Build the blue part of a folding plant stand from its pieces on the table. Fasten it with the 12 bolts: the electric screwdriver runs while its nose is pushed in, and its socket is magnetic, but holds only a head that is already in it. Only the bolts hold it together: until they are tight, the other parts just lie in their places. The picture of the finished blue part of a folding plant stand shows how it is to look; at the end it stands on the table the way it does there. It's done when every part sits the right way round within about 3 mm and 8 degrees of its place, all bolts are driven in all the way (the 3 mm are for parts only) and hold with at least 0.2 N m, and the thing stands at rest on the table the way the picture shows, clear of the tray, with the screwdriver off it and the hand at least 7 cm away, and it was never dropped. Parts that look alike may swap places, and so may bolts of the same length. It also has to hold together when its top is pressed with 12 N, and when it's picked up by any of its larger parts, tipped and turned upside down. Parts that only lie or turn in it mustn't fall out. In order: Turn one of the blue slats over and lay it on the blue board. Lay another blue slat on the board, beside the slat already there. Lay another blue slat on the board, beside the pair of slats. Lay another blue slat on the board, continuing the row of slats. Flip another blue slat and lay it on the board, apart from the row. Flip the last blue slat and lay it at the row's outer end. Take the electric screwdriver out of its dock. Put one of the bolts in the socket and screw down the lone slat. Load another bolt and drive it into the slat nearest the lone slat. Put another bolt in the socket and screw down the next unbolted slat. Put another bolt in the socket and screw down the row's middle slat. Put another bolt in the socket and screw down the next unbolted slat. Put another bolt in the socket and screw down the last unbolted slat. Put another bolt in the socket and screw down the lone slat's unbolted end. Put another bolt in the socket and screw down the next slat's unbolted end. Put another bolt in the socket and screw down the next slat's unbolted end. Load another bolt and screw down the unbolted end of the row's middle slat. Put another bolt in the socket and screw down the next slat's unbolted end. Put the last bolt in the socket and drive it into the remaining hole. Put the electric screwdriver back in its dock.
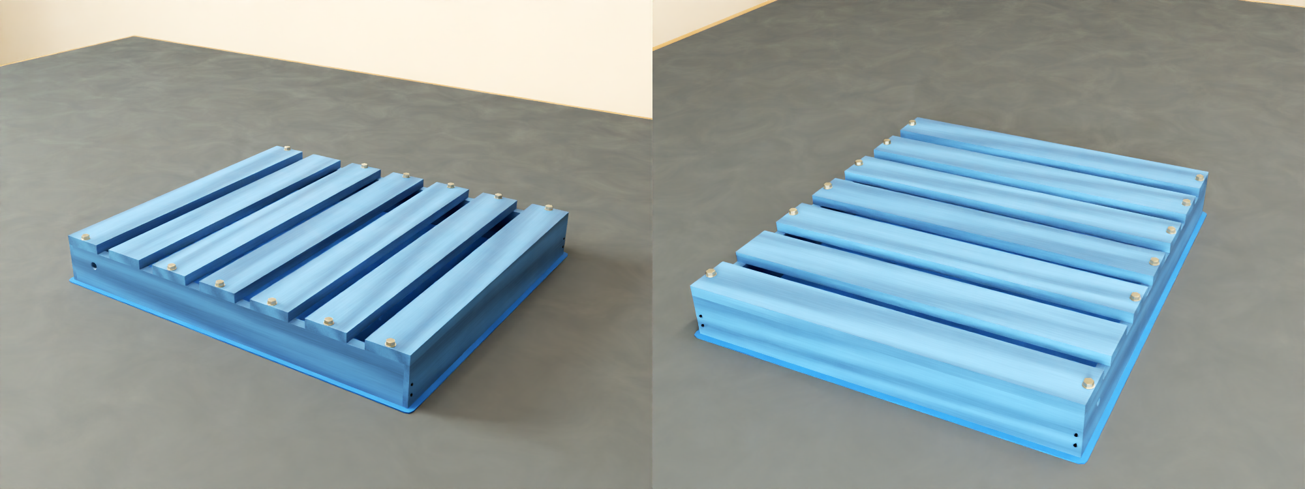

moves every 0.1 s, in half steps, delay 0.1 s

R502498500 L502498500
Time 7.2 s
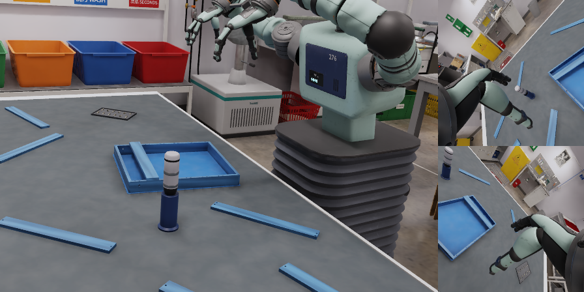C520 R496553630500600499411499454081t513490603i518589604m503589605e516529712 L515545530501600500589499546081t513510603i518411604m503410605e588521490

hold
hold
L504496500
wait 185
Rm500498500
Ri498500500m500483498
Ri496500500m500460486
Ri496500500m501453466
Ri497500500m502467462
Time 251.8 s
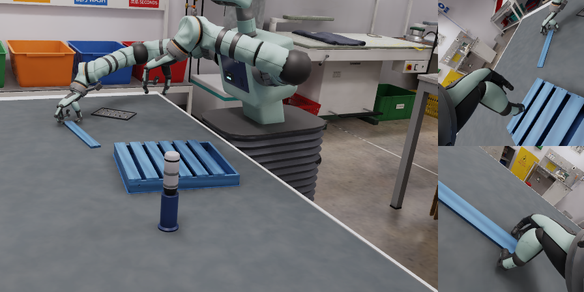C520 R381639659515596478422498438027t512511591i513565592m505537556e427586747 L464584586500600500600500504024t513485605i513436606m505463562e557554563

Rt501500499m500500504
Rt501500500m500500503
hold
Rm500500501
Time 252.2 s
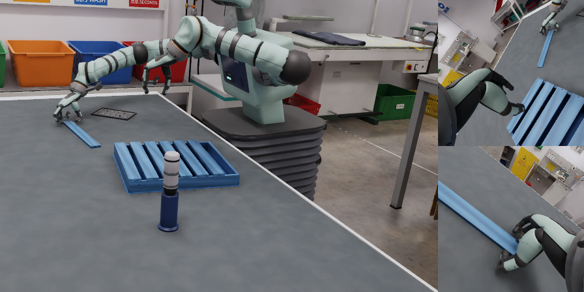C520 R381639659515596478422498438028t513511591i513568591m505536562e427586747 L464584586500600500600500504024t513485605i513436606m505463562e557554563

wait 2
R504490500
R504480500
R502468502
R500460504
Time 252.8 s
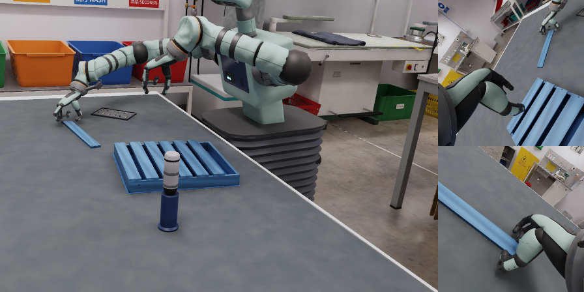C520 R381636659515596478422498438028t513511591i513568591m505536562e427585747 L464584585500600500600500504024t513485605i513436606m505463562e557554563

R502454502
R502456500
R502472502
R502488502
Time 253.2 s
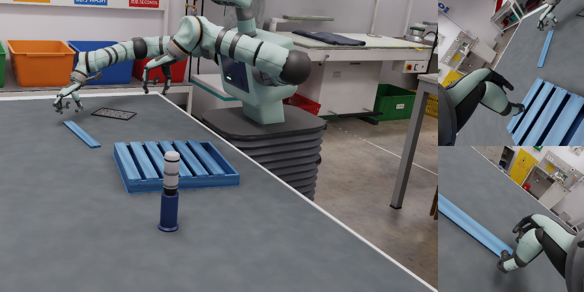C520 R381628659515596478422498438028t513511591i513568591m505536562e426581748 L464583586500600500600500504024t513485605i513436606m505463562e557554563

hold
hold
R502498502
hold
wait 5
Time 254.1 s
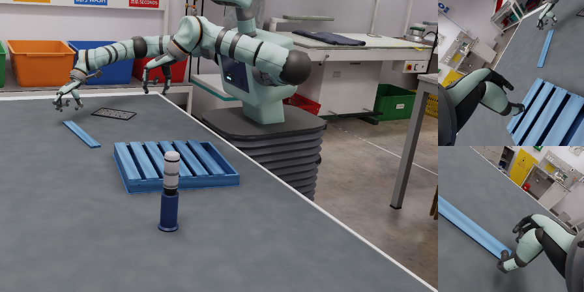C520 R381628659515596478422498438028t513511591i513568591m505536562e426581748 L464584586500600500600500504024t513485605i513436606m505463562e557554563

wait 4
R504496500
R508496492502502500500
R516496480504502502500
R530498462508502508500
R544500446512502510500
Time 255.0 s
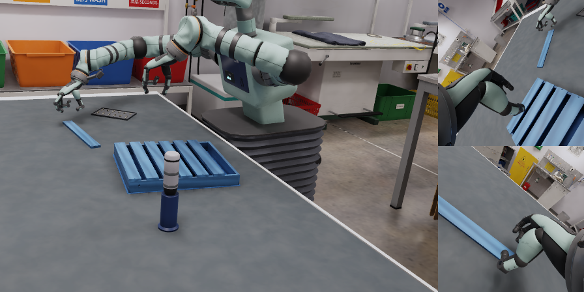C520 R384628654513597481421498439028t513511591i513568591m505536562e426580744 L464583586501600500600500504024t513485605i513436606m505463562e557554563

R552498432516504512500e499488428
R557498426518506512500
R555498430516504512500
R548496440514502510500
